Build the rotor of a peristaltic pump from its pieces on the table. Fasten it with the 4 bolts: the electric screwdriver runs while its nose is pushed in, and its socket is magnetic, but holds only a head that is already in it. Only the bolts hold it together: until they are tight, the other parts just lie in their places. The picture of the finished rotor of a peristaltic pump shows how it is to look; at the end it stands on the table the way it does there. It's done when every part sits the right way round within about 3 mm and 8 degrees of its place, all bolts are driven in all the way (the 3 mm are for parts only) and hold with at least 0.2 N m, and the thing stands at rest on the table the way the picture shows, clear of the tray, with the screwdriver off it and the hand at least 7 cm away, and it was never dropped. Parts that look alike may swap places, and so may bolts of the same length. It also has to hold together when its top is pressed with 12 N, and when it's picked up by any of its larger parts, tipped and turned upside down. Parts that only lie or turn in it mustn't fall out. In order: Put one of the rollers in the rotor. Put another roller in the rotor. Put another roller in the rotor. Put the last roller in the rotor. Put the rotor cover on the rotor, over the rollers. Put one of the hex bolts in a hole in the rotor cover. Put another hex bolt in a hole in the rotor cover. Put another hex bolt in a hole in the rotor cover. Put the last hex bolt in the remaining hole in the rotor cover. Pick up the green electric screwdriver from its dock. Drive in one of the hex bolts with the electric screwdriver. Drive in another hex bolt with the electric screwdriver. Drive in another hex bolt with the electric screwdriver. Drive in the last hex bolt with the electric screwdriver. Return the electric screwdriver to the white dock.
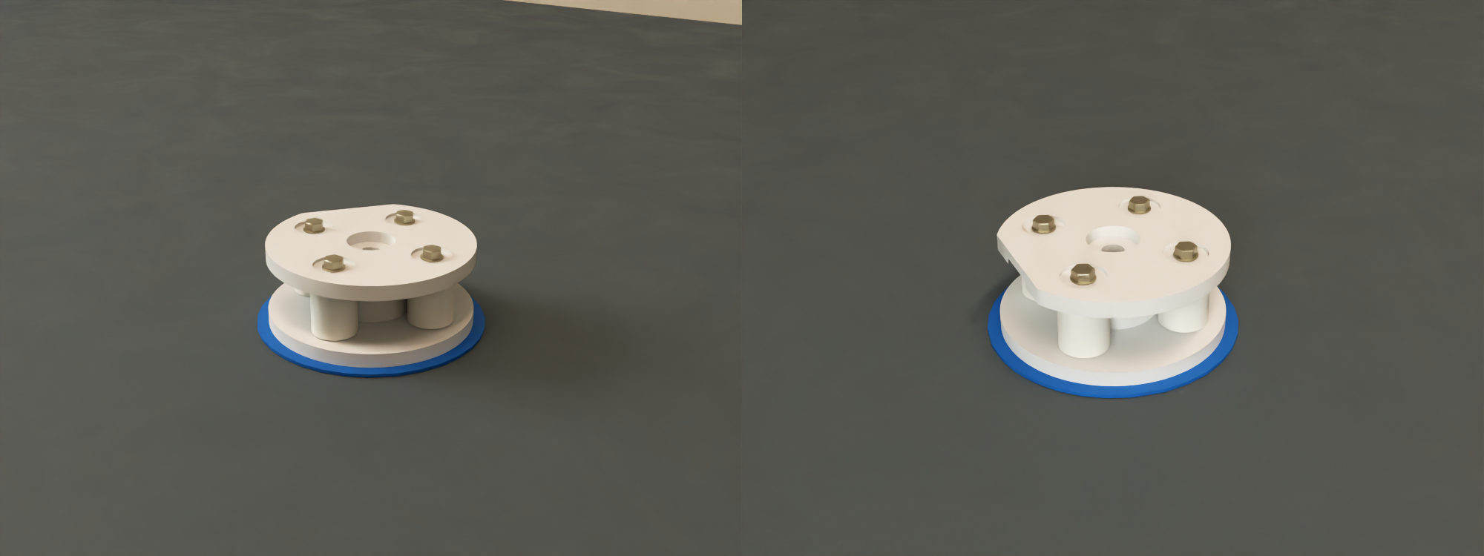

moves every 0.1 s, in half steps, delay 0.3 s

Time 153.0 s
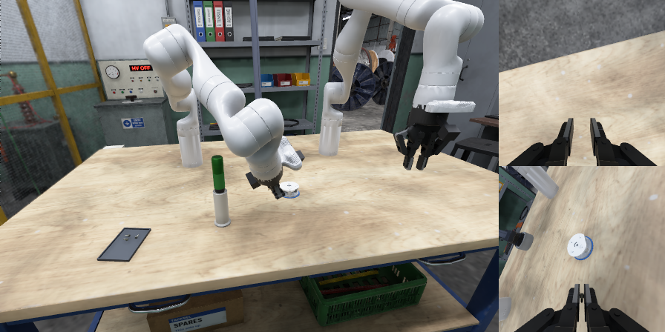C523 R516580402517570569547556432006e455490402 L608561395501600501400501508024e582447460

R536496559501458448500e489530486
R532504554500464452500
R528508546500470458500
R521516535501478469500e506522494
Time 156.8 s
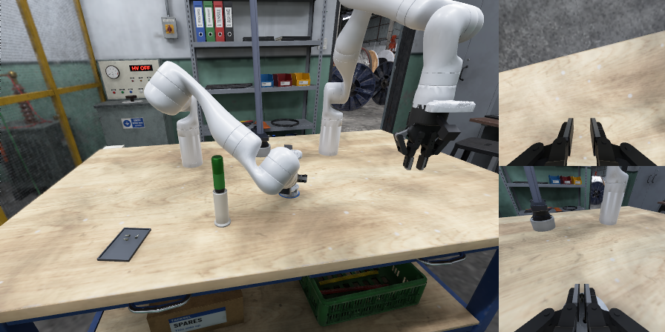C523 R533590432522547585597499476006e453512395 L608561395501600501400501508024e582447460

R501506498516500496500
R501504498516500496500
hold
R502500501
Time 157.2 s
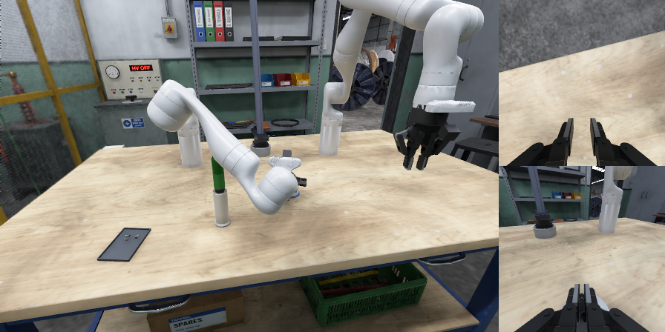C523 R532591431523536590597499476006e453521394 L608561395501600501400501508024e582447460

hold
hold
hold
hold
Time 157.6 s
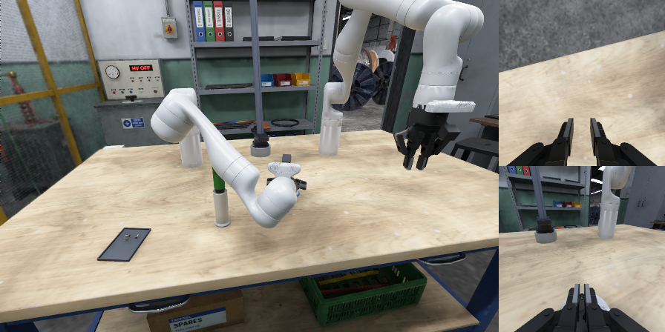C523 R532591431524529593597499475006e454527394 L608561395501600501400501508024e582447460

hold
hold
hold
hold
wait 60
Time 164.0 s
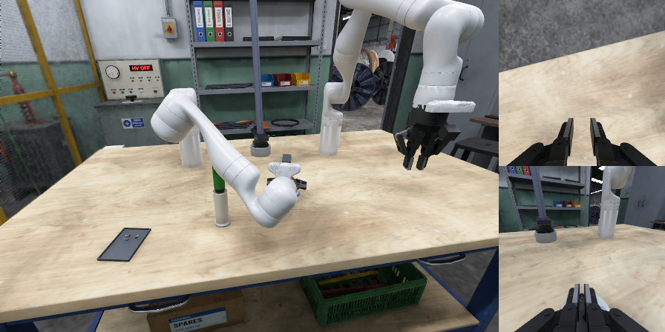C523 R532591431524530592597499475006e454527394 L608561395501600501400501508024e582447460

hold
hold
hold
hold
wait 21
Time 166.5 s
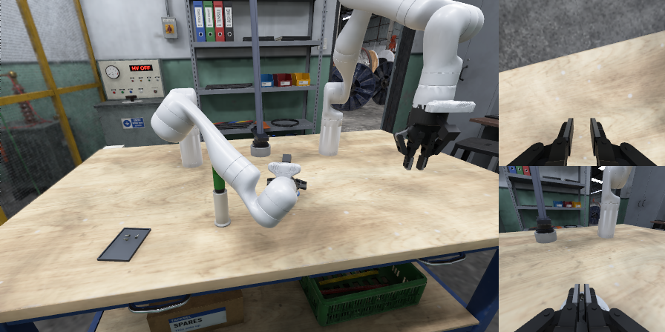C523 R532591431524530592597499475006e454527394 L608561395501600501400501508024e582447460

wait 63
R500500500500500500514
R500500500500500500505
hold
hold
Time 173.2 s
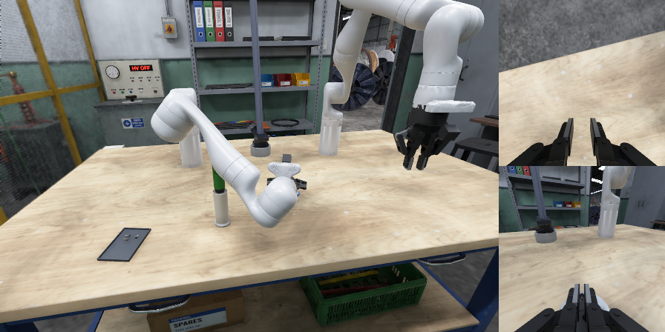C523 R532591431524530593597499475006e454527394 L608561395501600501400501508024e582447460

hold
R500498500
R498494499
R497484495
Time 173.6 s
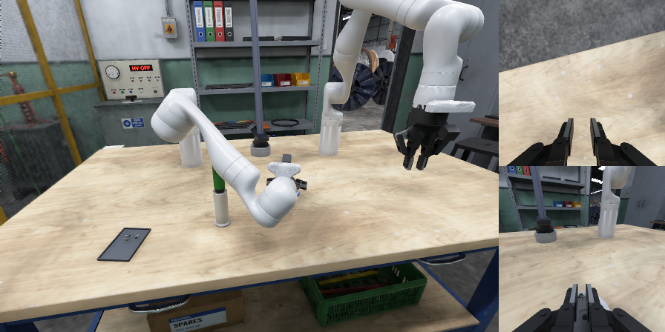C523 R532591431524530593597499475011e454527394 L608561395501600501400501508024e582447460

R497476491
R496460486499502502500
R491446481499502504500
R483428474499504510500
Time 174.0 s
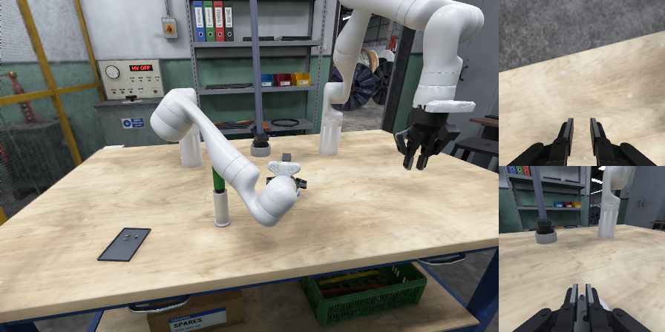C523 R532590431524529593597499475011e454526394 L608561395501600501400501508024e582447460

R475420474497506516500
R466410475495508524500
R461406478496510528500
R456402478495512530500
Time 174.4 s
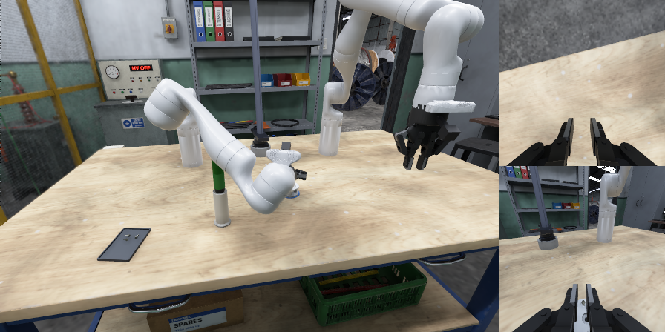C523 R530579427524531592596503474011e451518394 L608561395501600501400501508024e582447459

R455404476495512530500
R458402479495512530500
R458406479495514530500
R455414476495516532500
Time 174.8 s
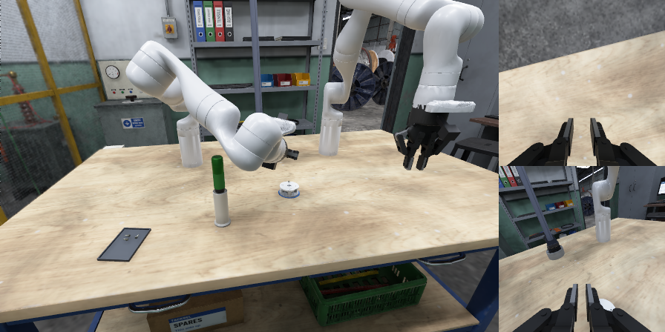C523 R521559421525539589592520466011e444497397 L608561395501600501400501508024e582447459

R449430474494518534500
R442452470493522538500
R433474465491528543500
R428490462491532545500
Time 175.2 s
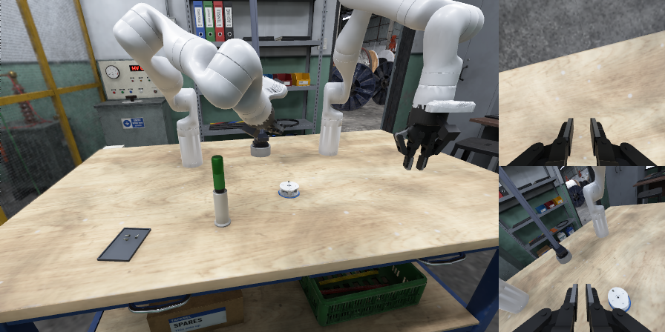C523 R512538416524549584580538454011e439478405 L608561395501600501400501508024e582447459

R426496463491534545500
R424502460489538545500
R422502460487540544500
R422500460487540542500
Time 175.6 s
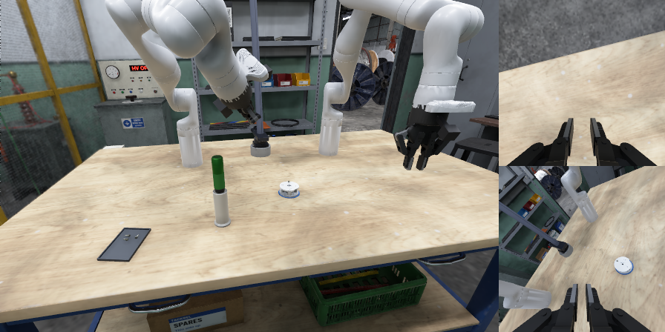C523 R498531410524561575554556437011e434466413 L608561395501600501400501508024e582447460

R422502460488542540500
R424504460487546536500
R424502460485546535500
R424500460486548533500
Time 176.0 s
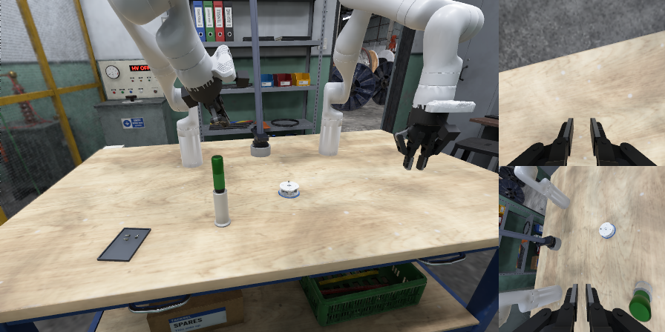C523 R481531401522575563513562422011e429456422 L608561395501600501400501508024e582447460

R426500461486550531500
R422502460485550529500
R426504461486550525500
R427516463485548523500
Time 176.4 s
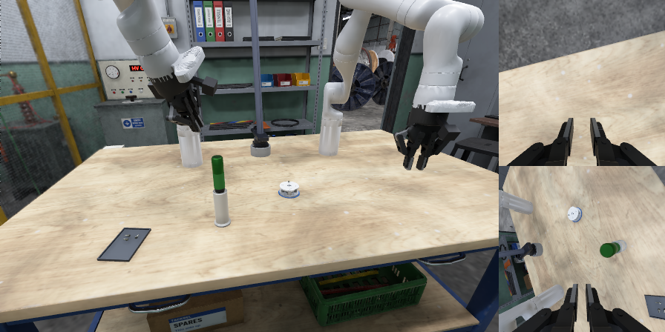C523 R465531393521585548470552420011e426449430 L608561395501600501400501508024e582447460

R436532468486544519500
R444554471487540515500
R450574472488536511500
R457588477489532509500
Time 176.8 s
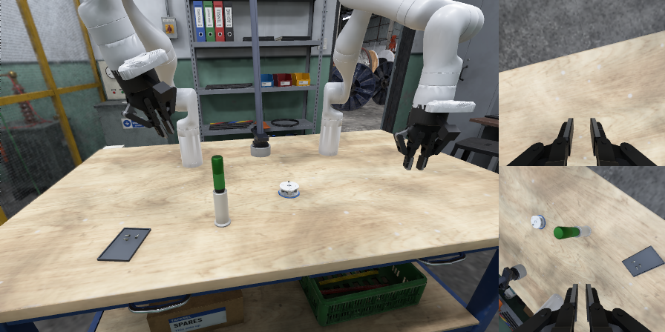C523 R448533385518593531433535435011e424444437 L608561395501600501400501508024e582447460

R459596477489530509500
R459598477489530507500
R460598480489530507500
R460596480489528507500
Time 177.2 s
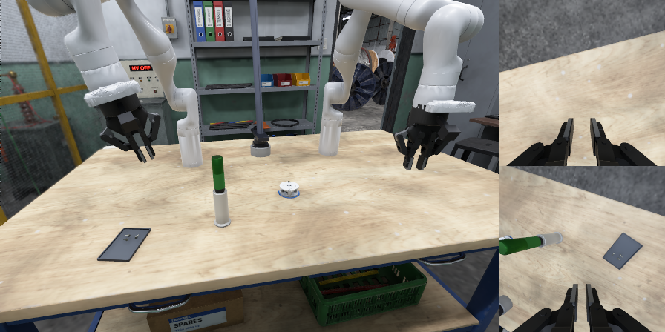C523 R437547380517597519414524454011e422443438 L608561395501600501400501508024e582447460

R465594479490528505500
R468584482491524503500
R477570487493518502500
R488548492496510501500
